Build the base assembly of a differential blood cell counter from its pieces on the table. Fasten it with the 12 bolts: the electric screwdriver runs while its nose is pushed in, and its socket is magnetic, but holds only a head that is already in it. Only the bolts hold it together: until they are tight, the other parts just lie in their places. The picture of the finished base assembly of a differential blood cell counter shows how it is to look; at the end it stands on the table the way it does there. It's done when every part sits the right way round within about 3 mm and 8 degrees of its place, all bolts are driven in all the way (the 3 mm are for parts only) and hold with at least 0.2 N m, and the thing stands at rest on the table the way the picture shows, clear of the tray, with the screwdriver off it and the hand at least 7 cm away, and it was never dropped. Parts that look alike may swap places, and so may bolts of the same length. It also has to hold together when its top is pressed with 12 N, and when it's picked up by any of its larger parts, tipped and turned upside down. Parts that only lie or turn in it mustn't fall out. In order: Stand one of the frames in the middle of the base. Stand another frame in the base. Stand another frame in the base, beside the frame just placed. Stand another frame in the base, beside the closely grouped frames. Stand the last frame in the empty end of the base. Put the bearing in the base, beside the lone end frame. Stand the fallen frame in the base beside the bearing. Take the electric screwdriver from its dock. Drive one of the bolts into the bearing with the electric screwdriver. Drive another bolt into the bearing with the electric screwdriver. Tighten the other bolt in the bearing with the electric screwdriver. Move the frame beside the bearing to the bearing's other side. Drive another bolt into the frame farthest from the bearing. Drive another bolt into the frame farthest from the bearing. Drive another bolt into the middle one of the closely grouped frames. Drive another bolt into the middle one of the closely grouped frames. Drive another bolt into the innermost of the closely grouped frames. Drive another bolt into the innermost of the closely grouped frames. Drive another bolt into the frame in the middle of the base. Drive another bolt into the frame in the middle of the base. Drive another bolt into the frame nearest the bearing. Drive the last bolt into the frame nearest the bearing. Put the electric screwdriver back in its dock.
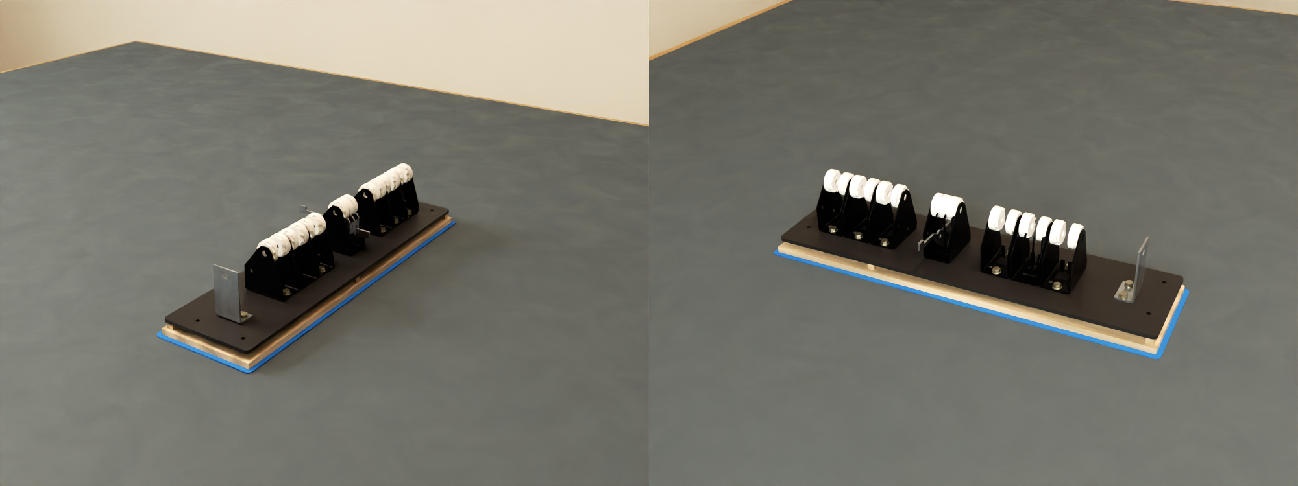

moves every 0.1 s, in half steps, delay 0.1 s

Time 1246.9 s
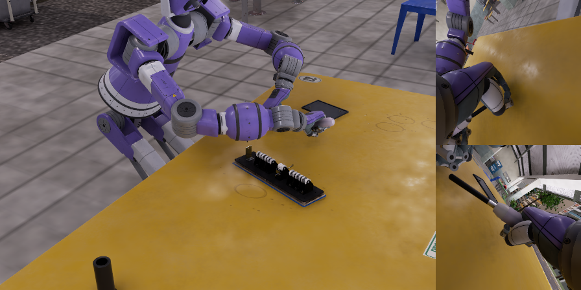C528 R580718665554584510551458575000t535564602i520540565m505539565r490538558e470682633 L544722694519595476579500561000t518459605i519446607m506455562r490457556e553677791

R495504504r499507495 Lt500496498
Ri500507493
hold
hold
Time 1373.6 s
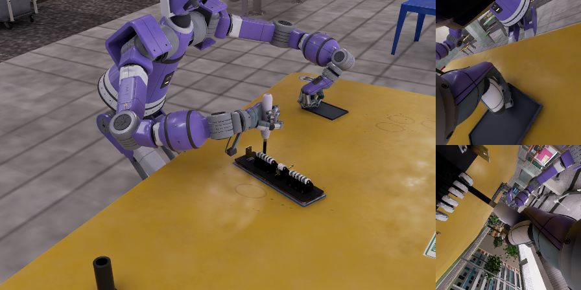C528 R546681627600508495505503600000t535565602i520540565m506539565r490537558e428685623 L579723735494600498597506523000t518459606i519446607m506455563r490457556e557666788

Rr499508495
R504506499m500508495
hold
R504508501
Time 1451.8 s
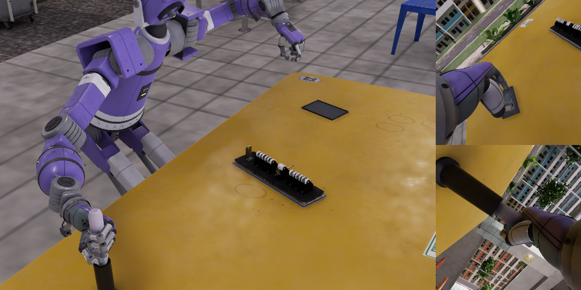C528 R429684475496505400600505496000t535565602i520540565m505539565r490537559e388673595 L559672727500600500426500568001t517465606i518441607m507456574r490460566e511644809

R503498497i501506493
R504498499
hold
hold
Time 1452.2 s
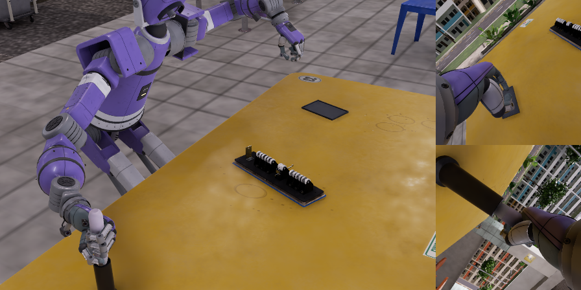C528 R429684475496506400600506496000t535565602i520540565m505539565r490537559e389672595 L559672727500600500426500568001t517465606i518441607m507456574r490460566e511644809

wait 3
Ri501507494
hold
hold
R502502499
R502506499
R502508499
R502498499
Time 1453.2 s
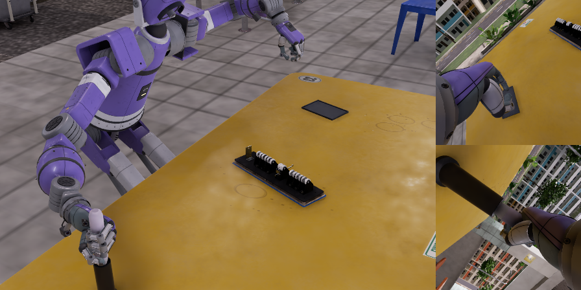C528 R429684475496505400600506496000t535565602i520540565m505539565r490537559e389673595 L559672727500600500426500568001t517465606i518441607m507456574r490460566e511644809

hold
hold
hold
hold
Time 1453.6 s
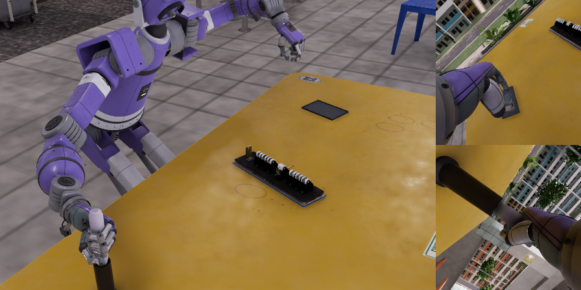C528 R429684475496505400600506496000t535565602i520540565m505539565r490537559e389672595 L559672727500600500426500568001t517465606i518441607m507456574r490460566e511644809

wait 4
R501500498
R505500496r499507493
R507502496
R506502498499502498500i500507494
R505502503
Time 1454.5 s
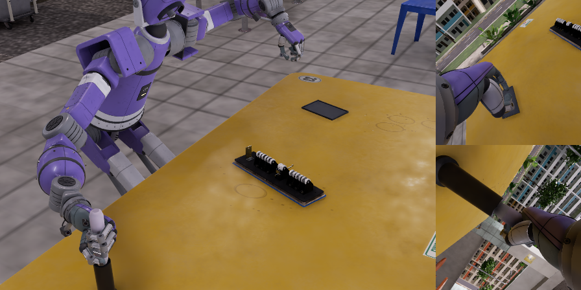C528 R430684475496506400600506496000t535565602i520540565m505539565r490537559e389672594 L559672727500600500426500568001t517465606i518441607m507456574r490460566e511644809

R503500503
R499500504r500507494
R499502502
R498502499
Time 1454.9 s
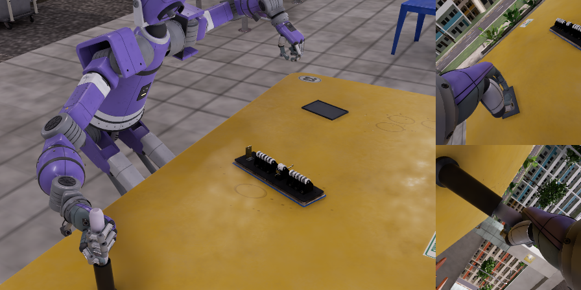C528 R429684476496505400600506496000t535565602i520540565m505539565r490537559e388673595 L559672727500600500426500568001t517465606i518441607m507456574r490460566e511644809

R496502495
R498500492
R502498493
R504498493
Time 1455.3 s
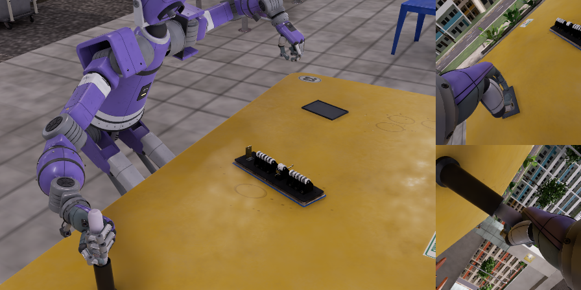C528 R429684475496506400600505496000t535565602i520540565m505539565r490537559e389673595 L559672727500600500426500568001t517465606i518441607m507456574r490460566e511644809

R507500494i501507494
R508500498
hold
hold
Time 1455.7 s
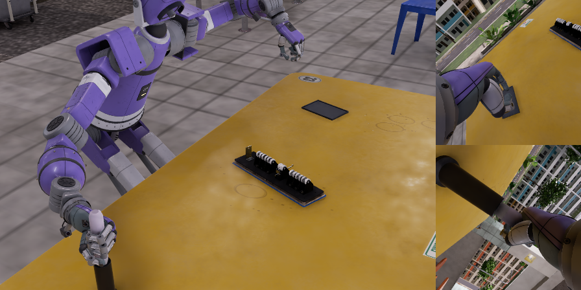C528 R429684475496506400600506496000t535565602i520540565m505539565r490537559e389672594 L559672727500600500426500568001t517465606i518441607m507456574r490460566e511644809

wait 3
Ri501507494
hold
hold
R505502496
R504506499
R504510499
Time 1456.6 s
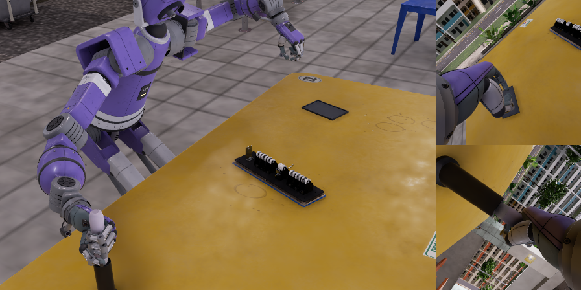C528 R429684475496506400600506497000t535565602i520540565m505539565r490537559e390672594 L559672727500600500426500568001t517465606i518441607m507456574r490460566e511644809

R501500498500500500500
R503498497499502498500
hold
R504500499
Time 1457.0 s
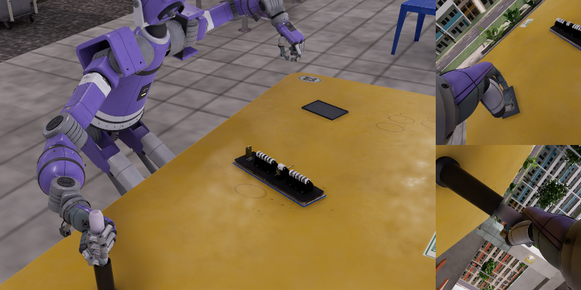C528 R429684475496506400600506496000t535565602i520540565m505539565r490537559e389672594 L559672727500600500426500568001t517465606i518441607m507456574r490460566e511644809

hold
hold
hold
hold
hold
Rr499507494
hold
hold
Ri501507495
hold
hold
hold
Rr499507493
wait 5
Ri500507494
hold
hold
hold
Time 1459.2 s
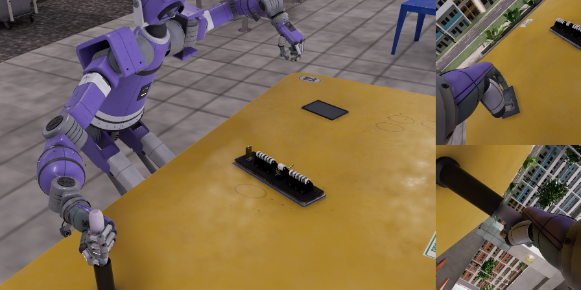C528 R429684475496506400600506497000t535565602i520540565m505539565r490537559e389672594 L559672727500600500426500568001t517465606i518441607m507456574r490460566e511644809

hold
hold
hold
Rm500509495r500507494
hold
hold
hold
hold
Ri501507494r500507493
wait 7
Rm500508495
hold
Ri501507495
hold
Rr499507493
hold
hold
hold
hold
hold
hold
Ri501507494
hold
hold
hold
Rr499507494
hold
hold
hold
hold
hold
Ri500507494
hold
hold
Rr500507493
hold
hold
hold
hold
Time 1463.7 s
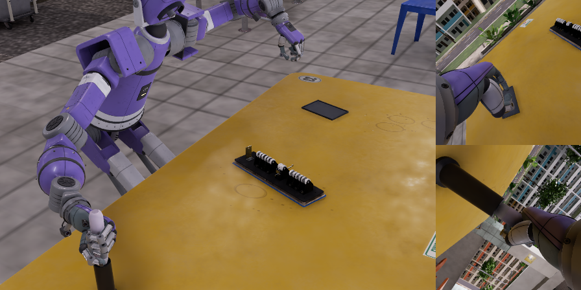C528 R429684475496506400600506497000t535565602i520540565m506539565r490537559e389672594 L559672727500600500426500568001t517465606i518441607m507456574r490460566e511644809

hold
hold
hold
hold
hold
hold
Ri501507495
Rm500508494
hold
hold
Rr500507494
hold
hold
Ri501507494
hold
hold
Rm499508495
hold
Rr499507494
hold
hold
Rm500508495
hold
hold
hold
hold
hold
Rm501508495
hold
hold
hold
hold
hold
Rm499508495
hold
hold
hold
hold
Ri500507494
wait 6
Rr499507493
Rm501508495
hold
Rr500507493
hold
Ri501507494
hold
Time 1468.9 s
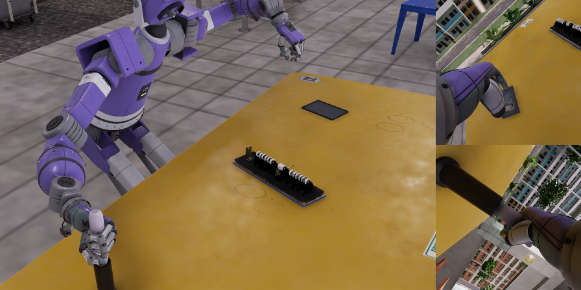C528 R429684475496506400600506496000t535565602i520540565m505539565r490537559e389672594 L559672727500600500426500568001t517465606i518441607m507456574r490460566e511644809

hold
Rm499508495
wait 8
R504502499
R502502501
R501502504
hold
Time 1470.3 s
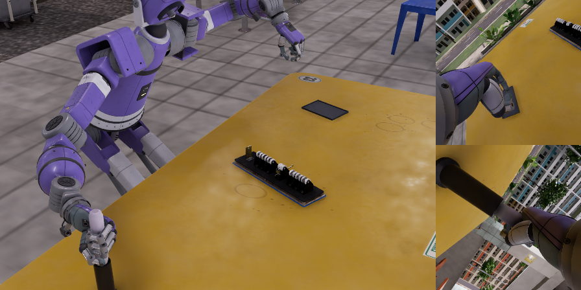C528 R429684476496506400600506496000t535565602i520540565m505539565r490537558e388672595 L559672727500600500426500568001t517465606i518441607m507456574r490460566e511644809

hold
Ri501507494m500508494
R504500499499502498500
hold
Rr499507494
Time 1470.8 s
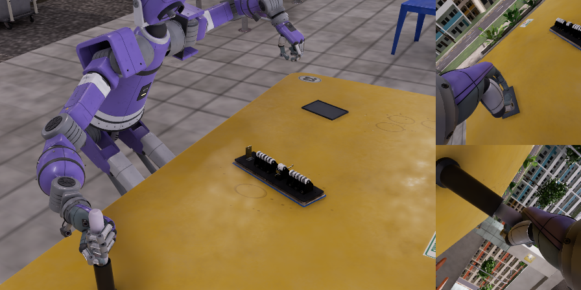C528 R429684476496505400600505496000t535565602i520540565m505539565r490537558e389673595 L559672727500600500426500568001t517465606i518441607m507456574r490460566e511644809

hold
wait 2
R502502501
R502504499
R502508499m501508495
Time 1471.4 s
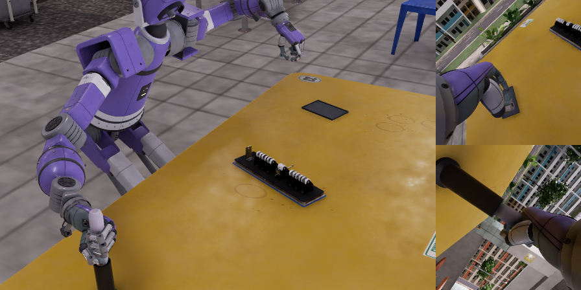C528 R429684476496505400600505496000t535565602i520540565m505539565r490537559e389673595 L559672727500600500426500568001t517465606i518441607m507456574r490460566e511644809

R502498499
hold
Rm500508495
hold
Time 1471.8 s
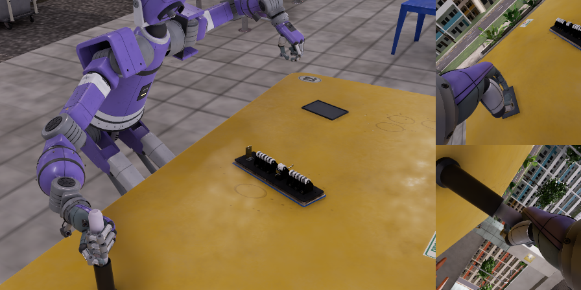C528 R429684476496505400600505496000t535565602i520540565m506539565r490537559e388673595 L559672727500600500426500568001t517465606i518441607m507456574r490460566e511644809

hold
hold
Rm499508495
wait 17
Ri500507493m500508494
hold
hold
hold
hold
hold
hold
hold
hold
hold
Rm501508495
hold
hold
Ri501507494
Rm500508495
hold
hold
Rm499508495
Rr500507495
hold
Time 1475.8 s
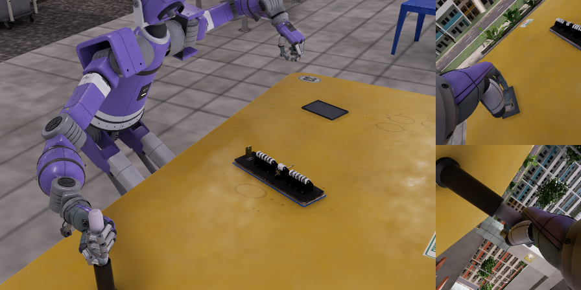C528 R429684476495505400600505496000t535565602i520540565m505539565r490537559e388673595 L559672727500600500426500568001t517465606i518441607m507456574r490460566e511644809

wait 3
Ri501506493
Rr500507494
hold
Rr499507494
hold
Rm500508494
hold
hold
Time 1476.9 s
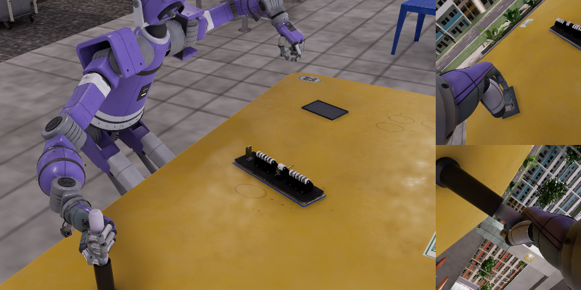C528 R429684476495505400600505496000t535565602i521540565m505539565r490537559e388673595 L559672727500600500426500568001t517465606i518441607m507456574r490460566e511644809

hold
Rr499507493
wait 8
Rr500507494
Ri500507494
hold
hold
hold
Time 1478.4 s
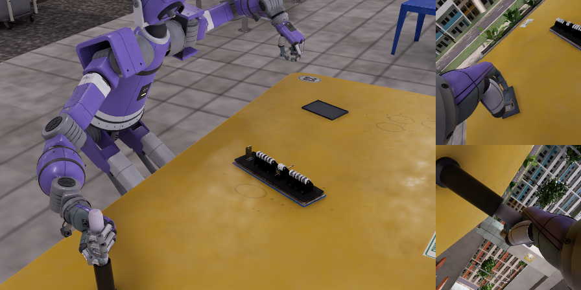C528 R429684476495505400600505496000t535565602i520540565m505539565r490537559e388673595 L559672727500600500426500568001t517465606i518441607m507456574r490460566e511644809

R501500502
R499500502
Rr499507494
hold
Rm500508495
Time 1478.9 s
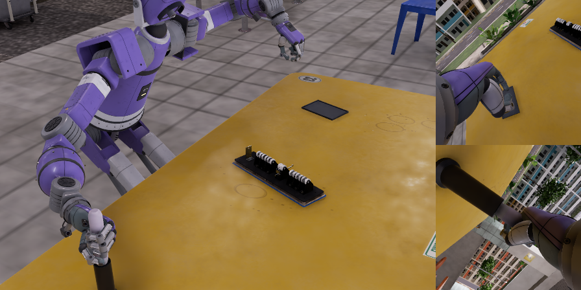C528 R429684476495505400600505495000t535565602i520540565m505539565r490537559e388673595 L559672727500600500426500568001t517465606i518441607m507456574r490460566e511644809

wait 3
Ri501506493
hold
R500502500
R500504500
R500506500
R500506500
R502508499
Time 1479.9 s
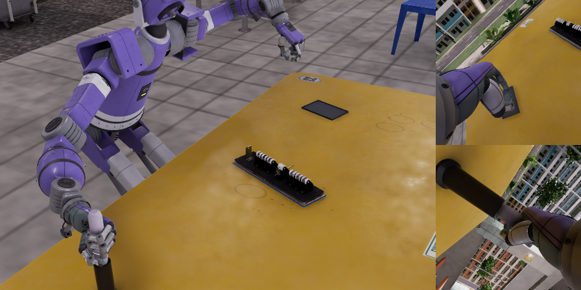C528 R429685476495505400600505495000t535565602i520540565m505539565r490537559e388674595 L559672727500600500426500568001t517465606i518441607m507456574r490460566e511644809

R502498499
hold
hold
hold
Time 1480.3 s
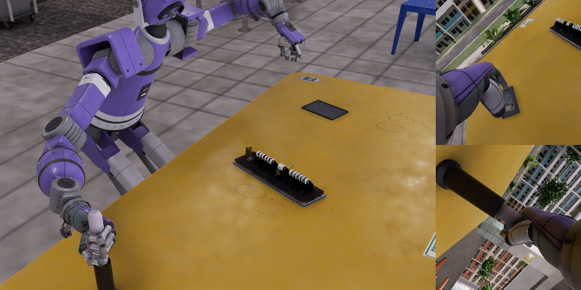C528 R429685476495506400600505496000t535565602i520540565m505539565r490537559e388673595 L559672727500600500426500568001t517465606i518441607m507456574r490460566e511644809

hold
hold
R500500500
hold
hold
Rr500507495
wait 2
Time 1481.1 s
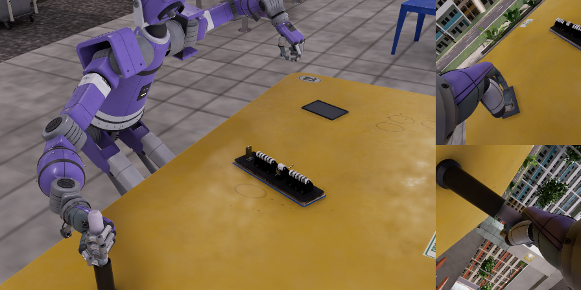C528 R429685476495505400600505496000t535565602i520540565m505539565r490537559e388674595 L559672727500600500426500568001t517465606i518441607m507456574r490460566e511644809

hold
hold
Rr499507494
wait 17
Ri500507494
hold
hold
hold
Rm500508494
hold
Ri501506493
hold
hold
hold
hold
hold
hold
hold
hold
hold
hold
Rr499507493
hold
hold
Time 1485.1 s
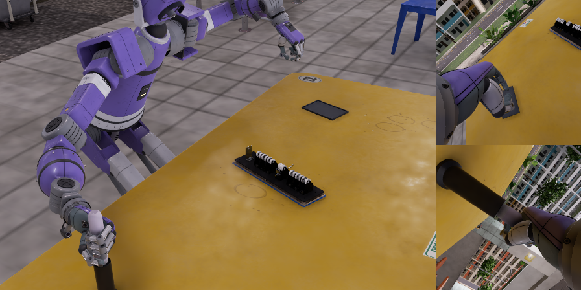C528 R429685476495505400600505496000t535565602i520540565m505539565r490537558e388673595 L559672727500600500426500568001t517465606i518441607m507456574r490460566e511644809

hold
hold
hold
Rr500507494
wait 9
Rm500508495
hold
hold
R500500500500500500500i500502498m500501499r500501500
Rt500499502i500499503m500501500
Rt499488512i500495523m500500514r500500504
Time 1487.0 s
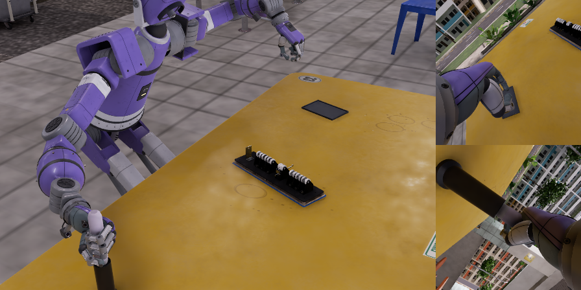C528 R429685476496505400600505496000t535564602i520539567m506538566r490536560e388674595 L559672727500600500426500568001t517465606i518441607m507456574r490460566e511644809

R500500500t496458523i501516551m499515541r499502530
Rt489441521i502554556m499549556r497531557
Rt485446510i502569535m499558543r495561555
Rt485464499i500550506m499546517r498568529
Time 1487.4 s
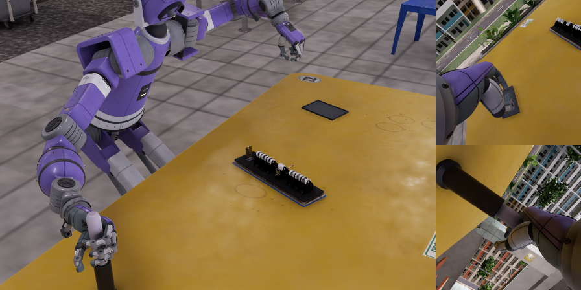C528 R429685476495505400600505496058t526508627i522585628m504578624r488562618e388673595 L559672727500600500426500568001t517465606i518441607m507456574r490460566e511644809

Rt490479496r500543504
Rt494489497i499506498m500514499r501518497
hold
hold
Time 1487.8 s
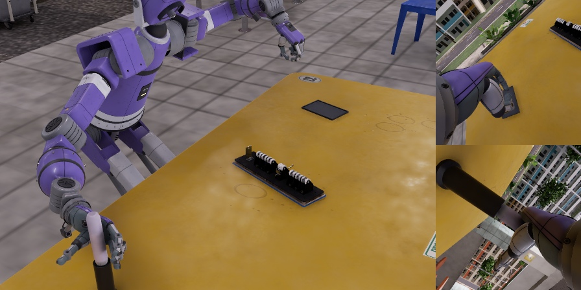C528 R429685476495505400600505496096t515488623i521605624m504604625r487606622e388673595 L559672727500600500426500568001t517465606i518441607m507456574r490460566e511644809

hold
hold
R501500504t500504501i500495501m500496500r500495500
R501500518t500505501m500495500
R501498533t500506501i500496501m500499500
